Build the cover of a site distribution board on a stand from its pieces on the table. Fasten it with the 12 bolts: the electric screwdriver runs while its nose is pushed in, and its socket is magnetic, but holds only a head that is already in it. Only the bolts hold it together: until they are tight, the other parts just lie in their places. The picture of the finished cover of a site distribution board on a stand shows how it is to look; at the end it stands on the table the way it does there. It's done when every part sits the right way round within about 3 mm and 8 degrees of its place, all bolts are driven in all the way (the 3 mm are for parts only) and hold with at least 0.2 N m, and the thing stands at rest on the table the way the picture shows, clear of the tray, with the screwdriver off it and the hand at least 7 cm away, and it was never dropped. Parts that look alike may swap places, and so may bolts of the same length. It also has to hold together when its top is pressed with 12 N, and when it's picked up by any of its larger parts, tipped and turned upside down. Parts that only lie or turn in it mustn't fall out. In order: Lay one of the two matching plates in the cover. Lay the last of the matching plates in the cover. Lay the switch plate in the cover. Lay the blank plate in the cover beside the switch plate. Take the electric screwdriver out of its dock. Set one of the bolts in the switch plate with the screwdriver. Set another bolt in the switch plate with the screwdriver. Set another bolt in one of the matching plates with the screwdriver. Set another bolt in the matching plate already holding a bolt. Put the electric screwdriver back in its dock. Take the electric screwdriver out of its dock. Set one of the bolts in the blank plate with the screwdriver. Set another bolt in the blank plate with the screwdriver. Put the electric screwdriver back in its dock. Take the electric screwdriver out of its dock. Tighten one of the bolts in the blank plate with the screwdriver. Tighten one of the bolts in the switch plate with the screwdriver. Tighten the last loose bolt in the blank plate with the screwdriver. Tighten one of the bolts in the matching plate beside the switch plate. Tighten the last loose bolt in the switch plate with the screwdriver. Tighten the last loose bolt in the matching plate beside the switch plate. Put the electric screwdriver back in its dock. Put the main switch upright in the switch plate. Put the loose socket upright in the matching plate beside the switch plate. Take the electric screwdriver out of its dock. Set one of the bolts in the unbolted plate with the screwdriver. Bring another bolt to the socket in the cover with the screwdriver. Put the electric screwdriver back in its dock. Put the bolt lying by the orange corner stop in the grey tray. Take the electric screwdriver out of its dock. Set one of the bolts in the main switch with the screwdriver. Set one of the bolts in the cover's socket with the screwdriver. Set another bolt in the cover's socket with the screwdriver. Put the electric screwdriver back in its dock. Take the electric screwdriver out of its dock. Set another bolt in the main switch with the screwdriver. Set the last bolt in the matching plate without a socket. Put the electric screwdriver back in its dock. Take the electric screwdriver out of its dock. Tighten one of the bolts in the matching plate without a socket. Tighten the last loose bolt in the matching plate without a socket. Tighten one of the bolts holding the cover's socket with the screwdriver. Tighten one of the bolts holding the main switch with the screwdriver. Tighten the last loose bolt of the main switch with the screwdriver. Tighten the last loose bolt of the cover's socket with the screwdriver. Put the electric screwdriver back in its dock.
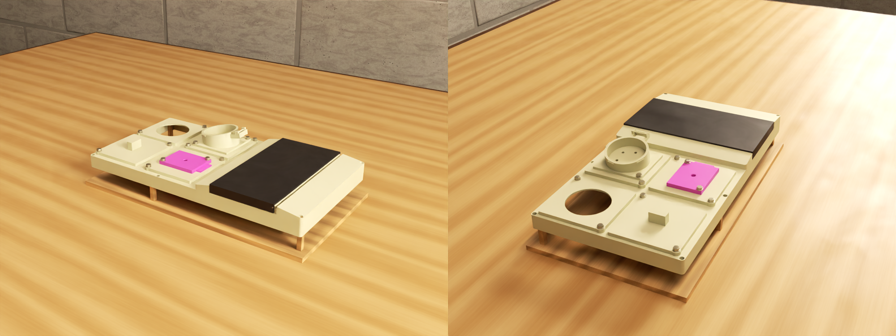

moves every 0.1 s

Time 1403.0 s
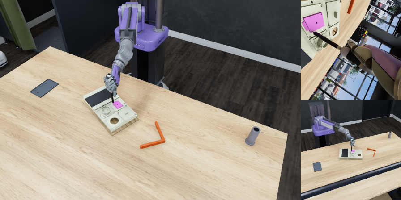C545 R438707478415529457548511413000t565596578i521545587m505537582r489536579l472540575e467687548

R500500501
hold
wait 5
R499499501
R499500501
